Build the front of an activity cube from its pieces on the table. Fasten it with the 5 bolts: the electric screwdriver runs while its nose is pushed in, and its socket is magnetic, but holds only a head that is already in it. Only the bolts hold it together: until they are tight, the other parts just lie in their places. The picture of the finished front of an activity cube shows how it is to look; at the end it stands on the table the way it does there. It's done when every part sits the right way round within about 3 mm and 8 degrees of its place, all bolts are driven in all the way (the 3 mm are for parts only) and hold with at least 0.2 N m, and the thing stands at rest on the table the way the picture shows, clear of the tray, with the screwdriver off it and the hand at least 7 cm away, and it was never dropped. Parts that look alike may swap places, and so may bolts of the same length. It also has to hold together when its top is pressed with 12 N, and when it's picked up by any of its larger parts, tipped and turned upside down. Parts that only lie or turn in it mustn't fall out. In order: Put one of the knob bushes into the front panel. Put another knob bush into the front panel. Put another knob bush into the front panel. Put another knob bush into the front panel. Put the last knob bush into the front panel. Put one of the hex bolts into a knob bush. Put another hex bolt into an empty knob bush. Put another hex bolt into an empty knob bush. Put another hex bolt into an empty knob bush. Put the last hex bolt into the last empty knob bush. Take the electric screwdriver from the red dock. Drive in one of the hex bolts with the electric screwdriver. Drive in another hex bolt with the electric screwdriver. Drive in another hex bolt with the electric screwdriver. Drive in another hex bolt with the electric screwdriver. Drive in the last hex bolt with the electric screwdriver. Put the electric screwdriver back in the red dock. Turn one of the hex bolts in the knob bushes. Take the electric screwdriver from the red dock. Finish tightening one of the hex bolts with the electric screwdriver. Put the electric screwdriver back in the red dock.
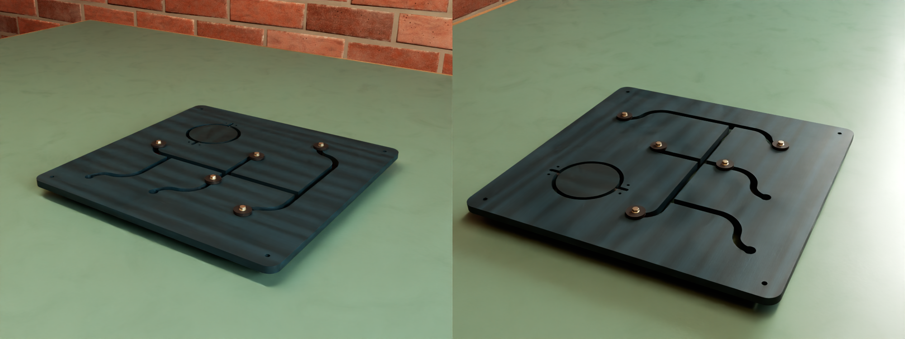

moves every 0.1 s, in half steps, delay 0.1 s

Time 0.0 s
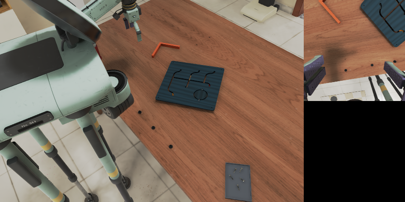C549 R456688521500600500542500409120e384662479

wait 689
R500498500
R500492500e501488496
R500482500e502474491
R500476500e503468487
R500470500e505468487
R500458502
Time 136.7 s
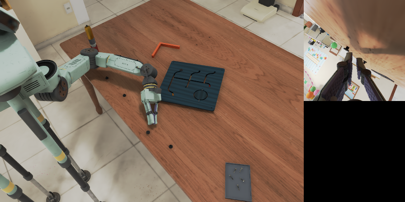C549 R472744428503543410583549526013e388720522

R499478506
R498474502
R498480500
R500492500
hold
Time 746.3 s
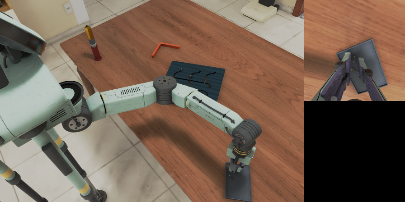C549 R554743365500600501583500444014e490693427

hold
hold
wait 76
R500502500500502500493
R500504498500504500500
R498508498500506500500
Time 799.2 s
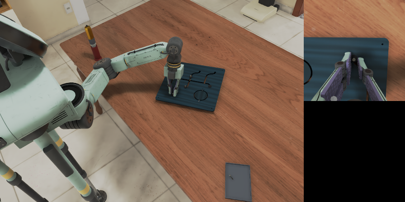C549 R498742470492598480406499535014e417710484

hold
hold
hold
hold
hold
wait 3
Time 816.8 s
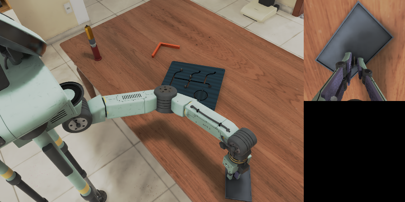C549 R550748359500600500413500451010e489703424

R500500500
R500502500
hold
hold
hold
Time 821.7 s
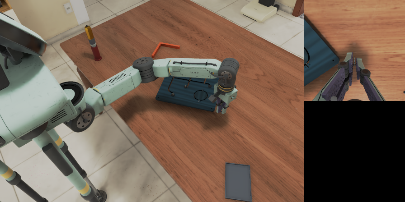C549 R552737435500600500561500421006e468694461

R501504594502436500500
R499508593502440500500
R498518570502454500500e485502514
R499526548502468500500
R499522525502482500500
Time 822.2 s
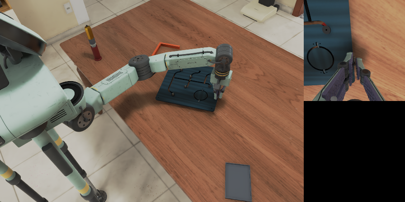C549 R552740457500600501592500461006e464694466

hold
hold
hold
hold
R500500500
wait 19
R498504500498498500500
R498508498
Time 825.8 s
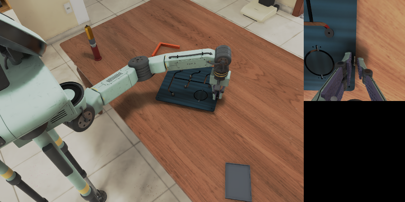C549 R552743459500600500594500467013e463696466

hold
hold
Re511564475
hold
hold
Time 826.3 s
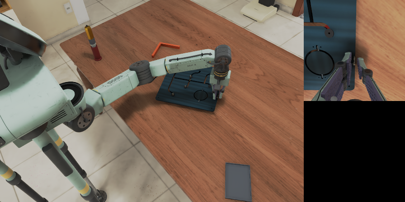C549 R552743459500600500594500466013e464704463

hold
R500500500500500500503
R500494500
R500484500e499484504
R500474500498508500500e498470509
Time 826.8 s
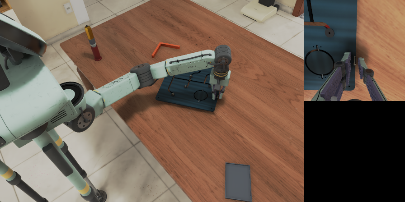C549 R552742459500600500594500467016e464704463

R498468500496522501500e498460511
R496474501493538504500e500456508
R496484501491554506500
R496496501490562509500
R498500498490566509500
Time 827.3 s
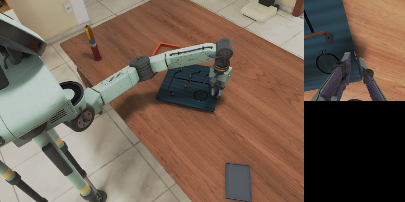C549 R551736459496600495579501438016e465695465

R498498500492566508500e523478483
R498498502492566510500e524464480
R500498502494566512500
R500498502497566513500e530472471
R500498500499566513500
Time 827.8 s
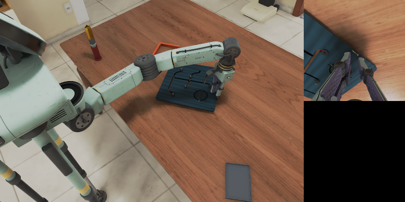C549 R551736460482598494529500404016e471689459

R500496500499566513500
R502496498501568512500
R502500498503566512500
R502500500505568513500e512486483
R502498498507566513500e506476490
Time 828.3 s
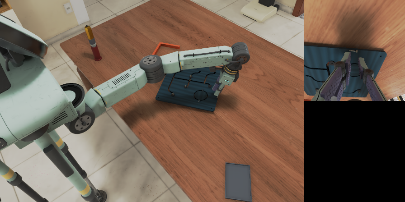C549 R551736460472596509469500405016e478685451

R501498496507568511500e500474500
R502500498509566510500
R502498498508566508500e489474515
R501494494510566508500
R499498494512566508500e479470525
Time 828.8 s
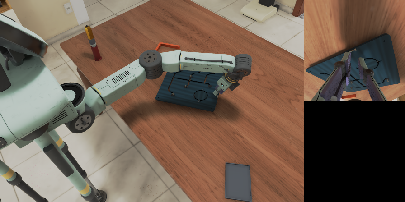C549 R551735459476591533419500441016e477679452

R501502494512566506500
R499500496511566504500
R497498495511566504500e463478535
R497498495516564500500
R499502494524562499500
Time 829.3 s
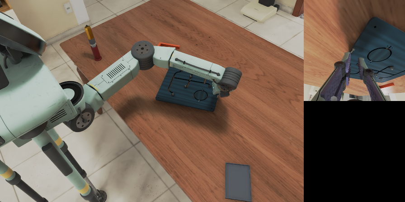C549 R551735457499585552400500498016e470672460

R498508492536552494500
R496512491547538489500
R496518491556522483500e521490477
R496520491561508480500
R498522492551502482500
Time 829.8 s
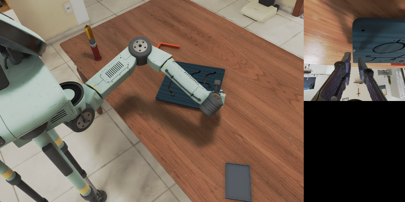C549 R550738455528557577406500534016e467668462

R500526492538500485500
R499518496521500491500
R499510496
R500502500502500500500
hold
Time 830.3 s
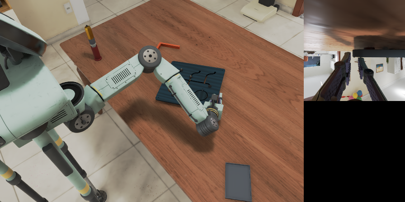C549 R550742454533534588406500535016e475674454

hold
hold
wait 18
R500504502
R501508506500502502500
R502508508
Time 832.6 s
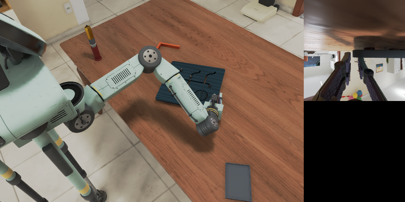C549 R550743454533534588406500535016e475674454

R504506507
R503504505
R500502502500500500484
hold
hold
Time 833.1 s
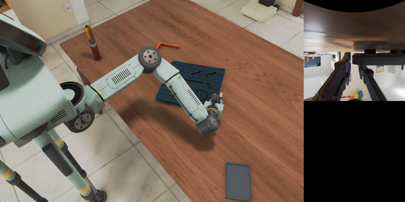C549 R550744455533534588406499535015e475674454

hold
hold
hold
hold
hold
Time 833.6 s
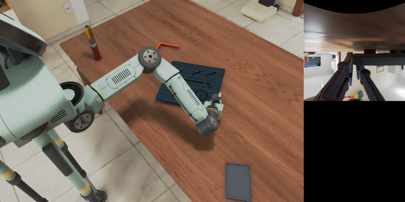C549 R550744455533534588406499535006e475674454

hold
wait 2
Re477568534
hold
R499502504500500498500
hold
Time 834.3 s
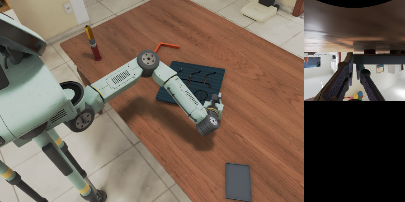C549 R550744455533534588407500536006e472683458

hold
hold
hold
hold
hold
hold
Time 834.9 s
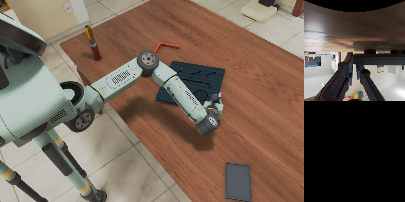C549 R550744455534534588407500536006e472683458

hold
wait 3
R500498502
R500492500
R500484500
R500474502496500501500
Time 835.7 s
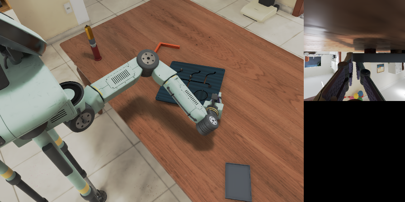C549 R550743455534534588407500536006e472683459

R499468506489500505500
R496464517470500513500
R492466527453500519500
R491474533445500521500
R493482534443500521500
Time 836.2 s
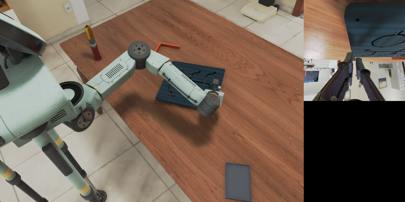C549 R549734460527563573407499536006e461676468

R494488538441500522500
R494492538441500522500
R493494541439500522500e473510518
R492494539441500522500
R492494539443500521500
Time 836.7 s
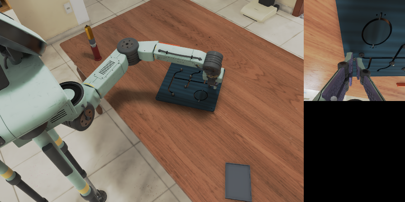C549 R547732470512593533407499536006e453677474

R494500536443500521500
R496510536447500520500
R497518531451500519500
R497530523464500514500
R495536515479500509500
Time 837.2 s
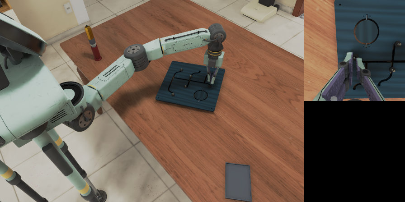C549 R546733478494599485407500536006e461682469

R498524509493500504500
R499508504
hold
hold
hold
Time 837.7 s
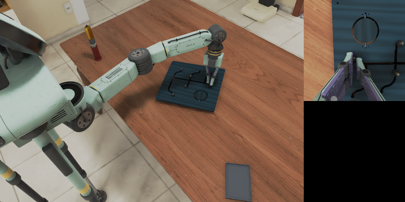C549 R546738480491597479407500536006e465685465

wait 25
R500502502
R502506502499500504500
R502508502
hold
R500504502
hold
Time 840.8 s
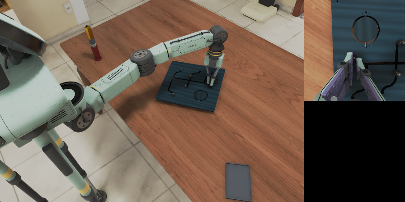C549 R546739480489597479407498536006e467685463

R500504500
R500504500
R500504500
R500504500
R500504500
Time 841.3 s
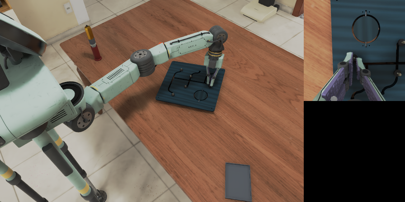C549 R546740480490597479407498536006e467686463

R500504500
R500504500
R500504500
R500504500
R500504500
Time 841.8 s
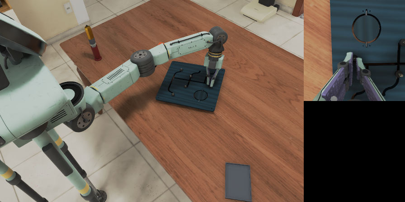C549 R546741480490597479407498536006e467686463

R500504500
R500504500
hold
R500502500
R500504500
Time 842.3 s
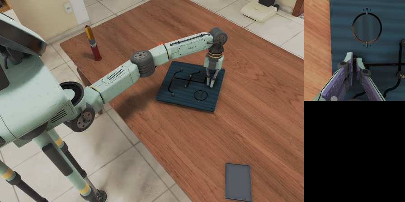C549 R546742480490597479407498536006e467687463

hold
hold
hold
hold
Re515564478
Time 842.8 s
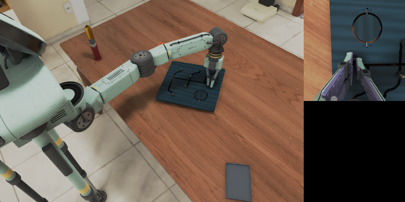C549 R546742480490597479407498536006e467687463

hold
hold
hold
hold
hold
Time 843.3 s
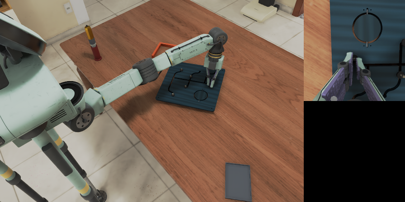C549 R546742480490597478407498536006e469695461

hold
hold
hold
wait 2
R498504500500500502515
R498504500500500502508
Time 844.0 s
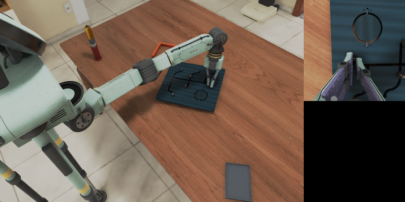C549 R546742480490597478407498536006e469695461

hold
hold
hold
hold
hold
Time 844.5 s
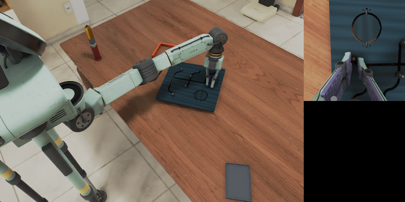C549 R546742480489597479407498536014e469695460

hold
hold
hold
hold
hold
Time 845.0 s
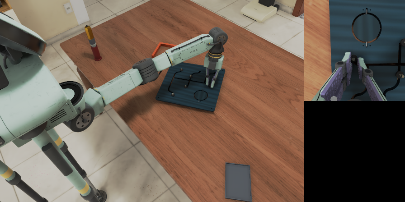C549 R546742480489597479407498536014e469695460

hold
hold
hold
hold
hold
hold
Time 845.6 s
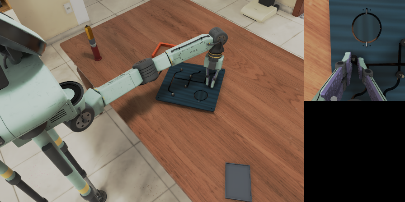C549 R546742480489597479407498536014e469695460

hold
hold
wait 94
R500502500
R502496500
R502484498
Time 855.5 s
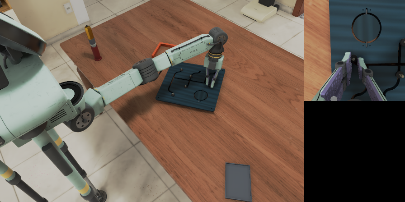C549 R546742481489597479407498536014e469694460

R500468498
R494454501
R481440506502496500500
R464430514502492500538e456474543
R440436526503490497500e425472566
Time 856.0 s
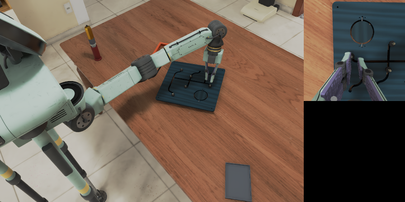C549 R542728482490597480406498534016e465690465

R419456533503488497500e402478576
R410472537504486499500e391478572
R407482540502484500500e391468560
R408480537502484500500e390456550
R408476535504484499500e390440539
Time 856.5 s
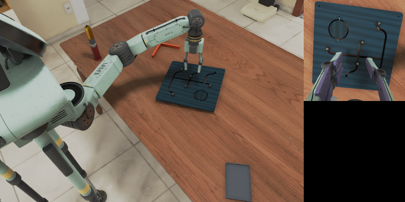C549 R522720490495598483403498523053e443685480

R408484537504484501500e393440526
R407486542504482499500e397452517
R407486540504484499500
R404484538504484499500e405486507
R410480535504484501500e410464500
